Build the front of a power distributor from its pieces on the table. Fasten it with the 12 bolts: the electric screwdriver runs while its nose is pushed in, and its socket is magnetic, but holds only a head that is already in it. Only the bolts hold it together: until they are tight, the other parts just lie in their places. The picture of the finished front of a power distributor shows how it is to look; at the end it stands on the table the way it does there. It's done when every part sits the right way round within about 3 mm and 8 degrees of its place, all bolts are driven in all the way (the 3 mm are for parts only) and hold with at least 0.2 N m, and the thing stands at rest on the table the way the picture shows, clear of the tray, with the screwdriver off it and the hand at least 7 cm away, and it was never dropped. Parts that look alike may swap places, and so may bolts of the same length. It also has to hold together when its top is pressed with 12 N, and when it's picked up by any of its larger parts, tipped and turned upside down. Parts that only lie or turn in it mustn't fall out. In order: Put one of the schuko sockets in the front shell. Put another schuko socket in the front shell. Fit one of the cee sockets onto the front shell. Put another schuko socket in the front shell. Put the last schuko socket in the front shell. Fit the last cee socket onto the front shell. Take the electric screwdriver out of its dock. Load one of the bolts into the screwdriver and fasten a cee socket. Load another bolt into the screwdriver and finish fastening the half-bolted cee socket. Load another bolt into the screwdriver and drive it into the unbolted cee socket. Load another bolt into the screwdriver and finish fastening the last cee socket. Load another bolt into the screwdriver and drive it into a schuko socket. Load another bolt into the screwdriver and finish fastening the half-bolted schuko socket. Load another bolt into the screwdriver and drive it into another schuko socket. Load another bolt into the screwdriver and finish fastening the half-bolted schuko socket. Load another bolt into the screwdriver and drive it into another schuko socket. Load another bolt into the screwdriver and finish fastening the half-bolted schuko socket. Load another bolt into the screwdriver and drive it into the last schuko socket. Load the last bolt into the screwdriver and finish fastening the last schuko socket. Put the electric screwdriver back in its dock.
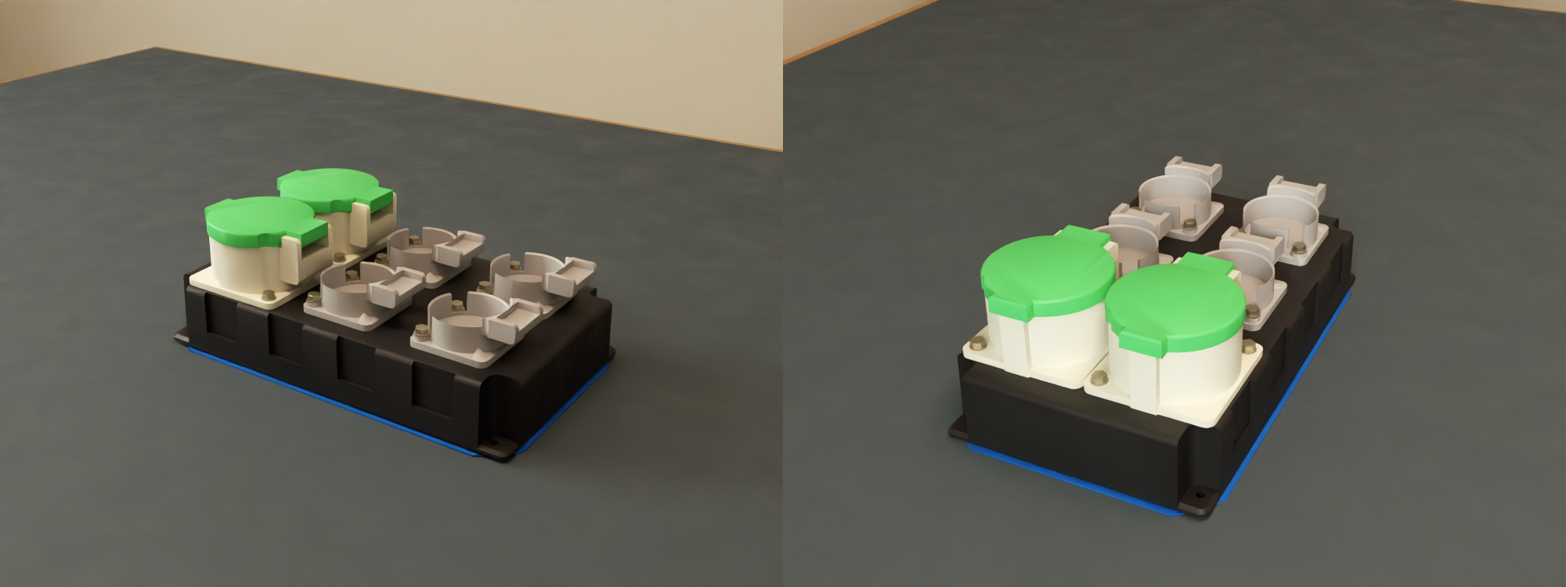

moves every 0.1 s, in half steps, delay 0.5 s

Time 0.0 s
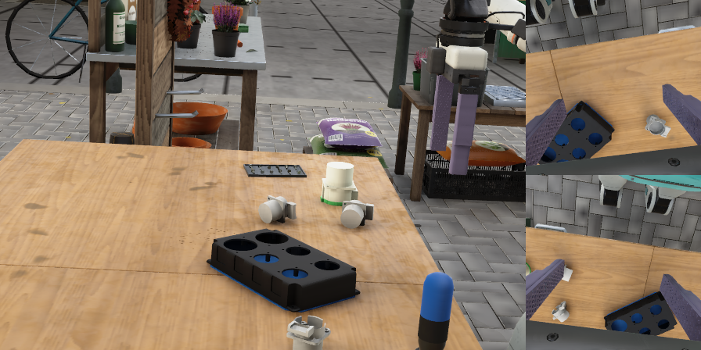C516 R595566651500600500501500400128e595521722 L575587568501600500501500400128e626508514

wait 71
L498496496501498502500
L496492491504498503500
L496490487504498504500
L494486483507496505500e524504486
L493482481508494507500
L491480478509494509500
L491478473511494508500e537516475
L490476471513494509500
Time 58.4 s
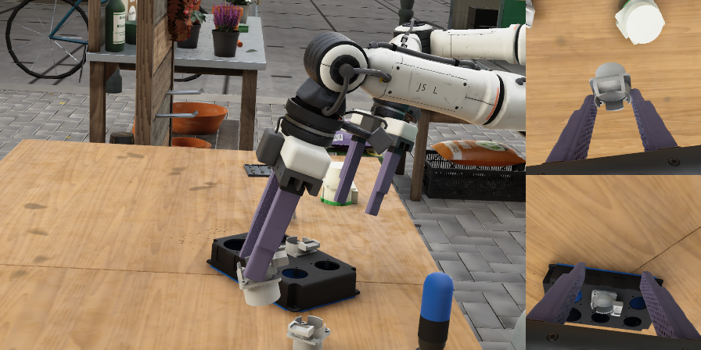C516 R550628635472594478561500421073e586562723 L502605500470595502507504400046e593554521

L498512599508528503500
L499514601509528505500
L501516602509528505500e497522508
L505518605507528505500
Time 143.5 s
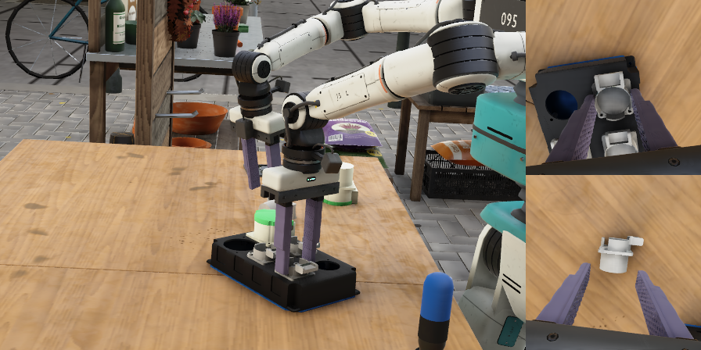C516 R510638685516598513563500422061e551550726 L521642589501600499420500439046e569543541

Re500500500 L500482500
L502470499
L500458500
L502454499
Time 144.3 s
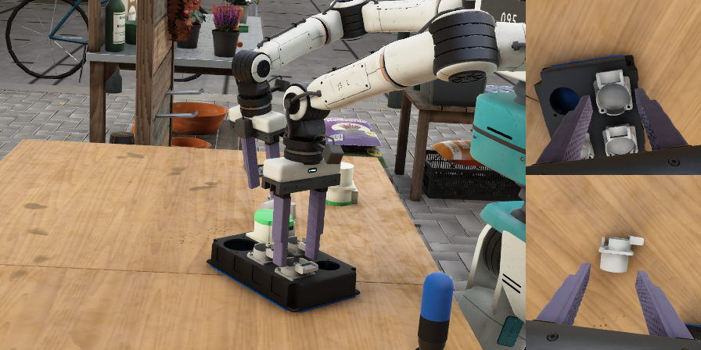C516 R510638685516598513563500422061e551550726 L522637590500600499420500440058e569539541

L529418504504484509500e526438467
L533414504506484508500
L537412502507482510500
L538412501507482510500e540442464
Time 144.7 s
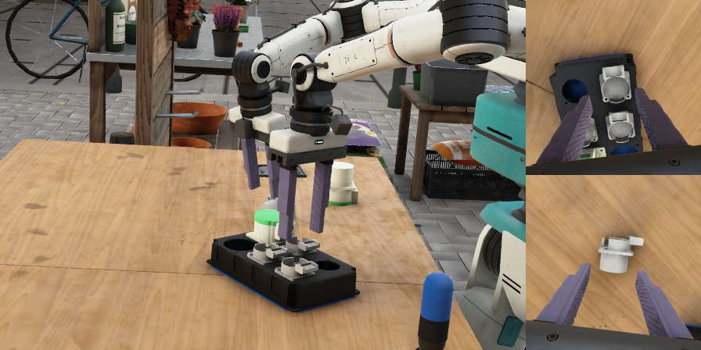C516 R510638685516598513563500423061e551550726 L523625590499600500422499437058e571533537

L538414501509482509500
L538416504509480509500
L539418503510480511500e548454470
L541420502512480510500
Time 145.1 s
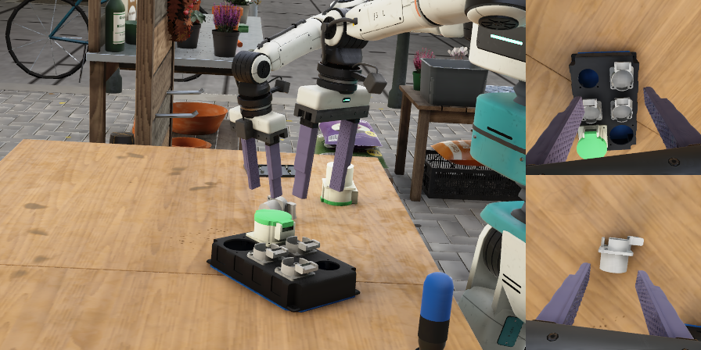C516 R510638685516598513563500422061e551550726 L530606590491600503430496429080e576520530

L541426502512480510500
L539432503511480508500e547464479
L533444504510484506500
L524462504507488505500
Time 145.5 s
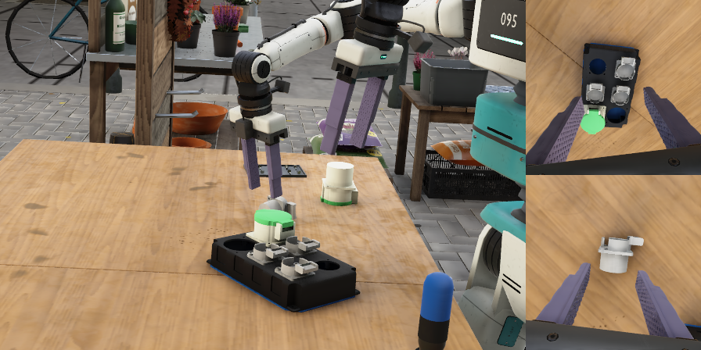C516 R510638685516598513563500422061e551550726 L538587591481598508442495419080e586508522

L514480502504494503500
L506492499503498501500
hold
hold
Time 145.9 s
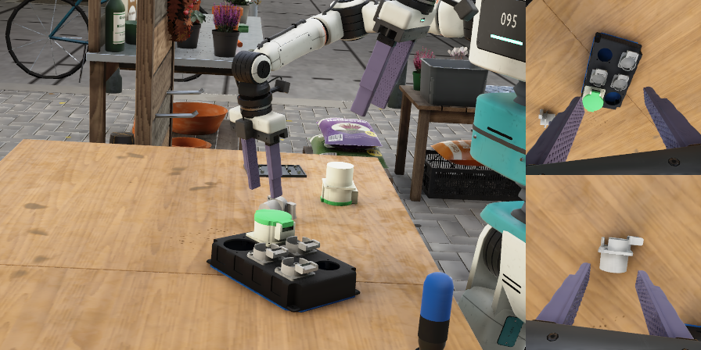C516 R510638685516598513563500422061e551550726 L547571591472595513455499411080e597500516

hold
hold
hold
hold
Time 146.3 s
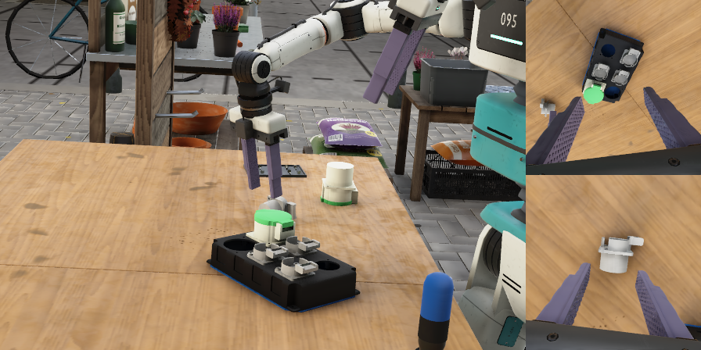C516 R510638685516598513563500422061e551550726 L550567591469594514459500409080e601497514

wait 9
R500502500
R503510501500498500500
R504522504500496500500
R508536507502496499500
R511546508501496497500
R510546506499496498500
R507540505
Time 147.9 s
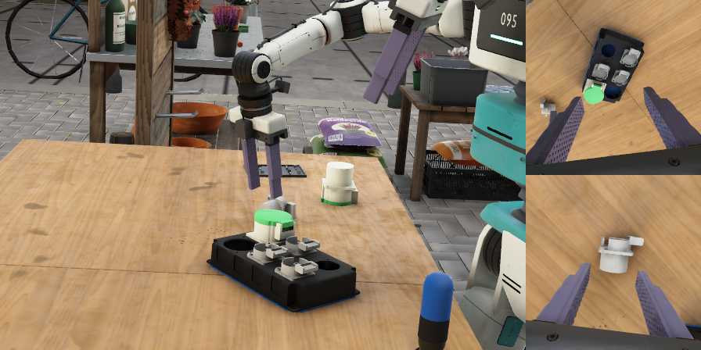C516 R510639685516598513563500423061e551550726 L550567591469594514459501409080e601497514

R504528503
R503516501
R500506500
hold
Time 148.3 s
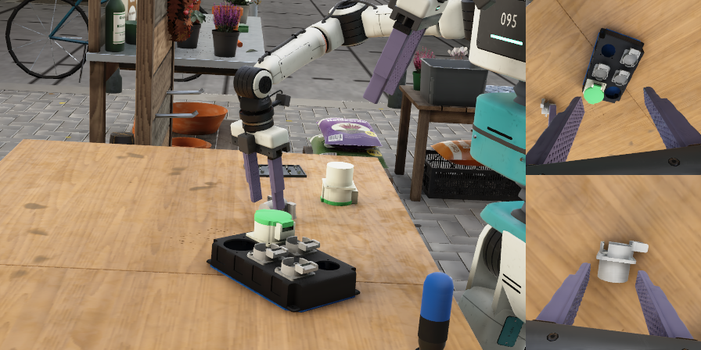C516 R512647687517598514566500425061e551553725 L550567591469594514459501409080e601497514

hold
R500500500500500500460
R500500500500500500460
R500500500500500500460
